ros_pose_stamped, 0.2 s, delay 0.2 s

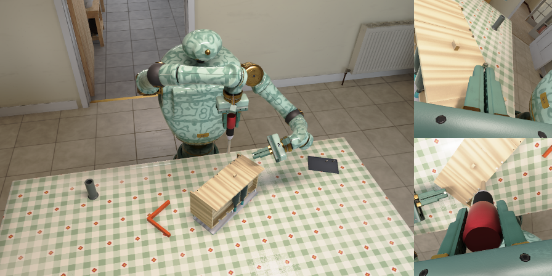R 471 49 445, 2 0 -100, 1 -100 0, 36. L 451 173 238, 0 -95 -31, -94 -10 34, 2. Base. Camera 1487 -243 1318, -73 14 -67, 18 98 1
right_pose: {position: {x: 0.4713, y: 0.0486, z: 0.4446}, orientation: {x: -1.000, y: -0.005, z: -0.009, w: 0.000}}
right_gripper: {position: 0.0356}
left_pose: {position: {x: 0.4507, y: 0.1729, z: 0.2378}, orientation: {x: 0.664, y: -0.461, z: 0.334, w: 0.486}}
left_gripper: {position: 0.0017}
base: {forward: 0.0000, left: 0.0000, turn_left: 0.000}

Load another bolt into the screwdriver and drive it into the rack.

right_pose: {position: {x: 0.4713, y: 0.0486, z: 0.4451}, orientation: {x: -1.000, y: -0.005, z: -0.009, w: 0.001}}
right_gripper: {position: 0.0000}
left_pose: {position: {x: 0.4694, y: 0.0879, z: 0.2630}, orientation: {x: 0.533, y: -0.512, z: 0.465, w: 0.488}}
left_gripper: {position: 0.0003}
base: {forward: 0.0000, left: -0.0001, turn_left: 0.000}
